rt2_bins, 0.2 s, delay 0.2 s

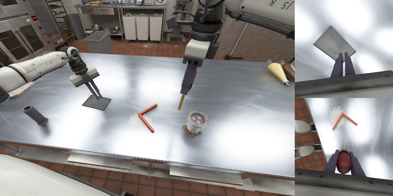R 492 -11 258, 0 0 -100, 98 -17 0, 36. L 512 447 51, 0 -24 -97, 85 -52 13, 7. Base. Head 18 45. Camera 148 25 519, 67 22 -71, 31 -95 0

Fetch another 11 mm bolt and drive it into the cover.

0 128 128 128 128 128 128 204 129 146 123 145 131 161 238 128 128 128 128 128
